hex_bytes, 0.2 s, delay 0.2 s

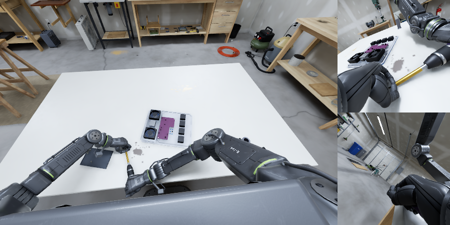R -196 703 30, -55 79 -28, -74 -62 -26, 0, tips 29 55 86, 17 33 56, 5 30 58, -7 25 57, -17 24 55. L -244 696 224, 16 95 -28, -88 0 -48, 0, tips 14 -35 89, 16 -46 91, 6 -37 52, -8 -36 47, -19 -35 42. Base. Head -6 54. Camera 1454, 0 81 59, 100 0 0

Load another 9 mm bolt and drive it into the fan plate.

8168047FC800800800FFF8107F8802800800800800800800800800800800800800800800800800800800FFF7EE8228087F27D281B800800800800800800800800800800800800800800
